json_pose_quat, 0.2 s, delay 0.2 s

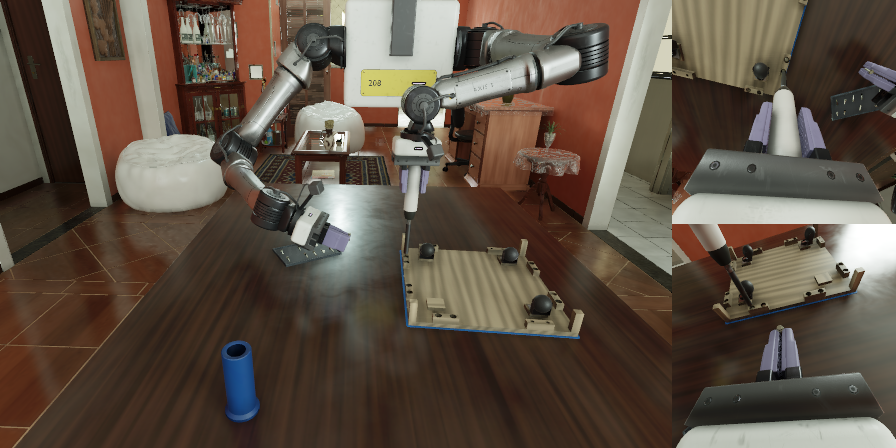R 485 -152 84, 17 92 -35, 98 -18 0, 2. L 436 -1 197, 2 -1 -100, 0 -100 1, 30. Base. Camera 1295 -159 466, -92 -1 -39, -1 100 1
{"right": {"position": [0.485, -0.152, 0.084], "rotation": [0.365, -0.631, -0.527, -0.437], "gripper": 0.002}, "left": {"position": [0.436, -0.001, 0.197], "rotation": [0.007, 1.000, 0.002, 0.011], "gripper": 0.030}, "base": [0.000, 0.000, 0.000]}

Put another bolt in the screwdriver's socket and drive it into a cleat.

{"right": {"gripper": 0.000}, "left": {"position": [0.436, -0.001, 0.194], "gripper": 0.001}}
